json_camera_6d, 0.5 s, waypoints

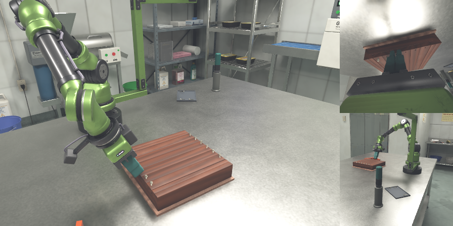R -84 136 590, 38 69 62, -51 -40 76, 6. Camera 432, -2 -91 -41
{"arm": {"position": [-0.084, 0.136, 0.590], "rotation": [-0.772, 0.603, -0.201, -0.512, -0.403, 0.759], "gripper": 0.006}}

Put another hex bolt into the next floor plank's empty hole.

{"arm": {"position": [-0.084, 0.140, 0.592], "rotation": [-0.770, 0.602, -0.212, -0.516, -0.392, 0.762], "gripper": 0.021}}
